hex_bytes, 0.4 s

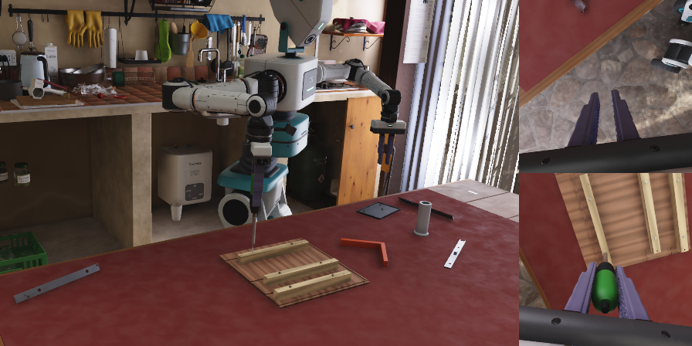R 18 514 1428, 0 100 -1, 14 0 -99, 30. L 533 589 2172, 0 100 0, -99 0 -12, 20. Base. Camera 702, 2 29 96, 100 -5 0

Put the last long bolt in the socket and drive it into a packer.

80280487C800800800FFF800800800800800800D7D800800800
